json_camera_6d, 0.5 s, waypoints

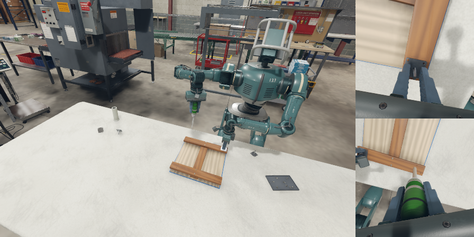R 99 -49 1030, -4 82 57, -99 6 -16, 31. L 305 184 1133, -5 82 57, 36 -52 77, 18. Base. Camera 1595, 4 -82 -56
{"right": {"position": [0.099, -0.049, 1.030], "rotation": [0.166, 0.565, -0.808, -0.985, 0.062, -0.159], "gripper": 0.031}, "left": {"position": [0.305, 0.184, 1.133], "rotation": [-0.931, -0.242, 0.273, 0.362, -0.519, 0.775], "gripper": 0.018}, "base": [0.000, 0.000, 0.000]}

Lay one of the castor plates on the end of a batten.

{"right": {"position": [0.099, -0.049, 1.029], "rotation": [0.166, 0.565, -0.808, -0.985, 0.062, -0.160], "gripper": 0.000}, "left": {"position": [0.306, 0.165, 1.120], "rotation": [-0.934, -0.238, 0.266, 0.354, -0.521, 0.777], "gripper": 0.019}, "base": [0.000, 0.000, 0.000]}
